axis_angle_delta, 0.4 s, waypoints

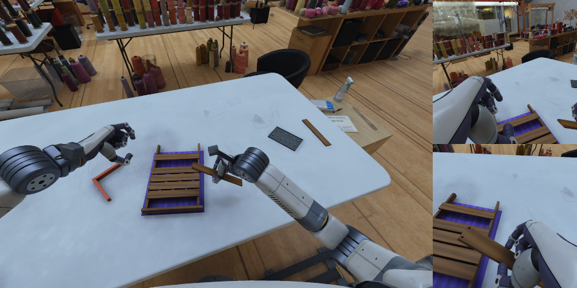R 473 -10 114, -10 49 -86, 98 -12 -18, 15, tips 16 26 107, 17 66 108, 6 45 63, -10 43 56, -22 42 51. L 474 219 276, 24 -56 -79, -96 0 -29, 27, tips 16 -18 106, 16 -76 107, 6 -43 74, -10 -40 66, -21 -39 60. Base. Head -3 49. Camera 127 -4 684, 65 -3 -76, -5 -100 0

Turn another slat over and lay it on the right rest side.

right position: -0.9 -0.3 -3.6; rotation: -0.92 -0.26 0.30 20.6; gripper: 0.0; thumb: 0.0 0.8 -0.3; index: 0.2 -1.1 -0.5; middle: 0.0 0.0 0.0; ring: 0.0 0.0 0.0; little: 0.1 -0.1 0.1
left position: -0.4 5.0 1.5; rotation: 0.75 -0.65 -0.12 22.3; thumb: 0.0 0.0 0.0; index: 0.0 0.0 0.0; middle: 0.0 0.0 0.0; ring: 0.0 0.0 0.0; little: 0.0 0.0 0.0
base: 0.0 0.0 0.0
